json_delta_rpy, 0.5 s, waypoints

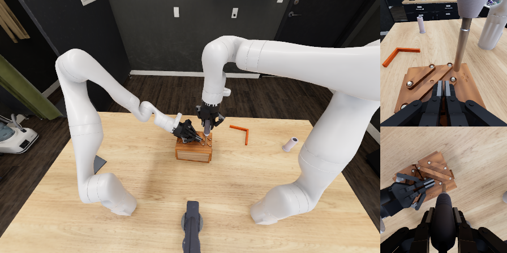R 341 -51 1090, -1 1 -100, -50 -86 -1, 29. L 378 -8 923, -16 -87 -46, -98 18 0, 3. Camera -84 4 1581, 64 4 -77, 6 -100 0

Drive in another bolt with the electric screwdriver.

{"right": {"position": {"x": 0.0, "y": 0.2, "z": 0.8}, "rotation": {"roll": -0.5, "pitch": -0.3, "yaw": 0.2}, "grip": 0.23}, "left": {"position": {"x": 0.1, "y": 0.3, "z": -2.1}, "rotation": {"roll": 0.1, "pitch": 0.4, "yaw": 0.3}, "grip": 0.05}}
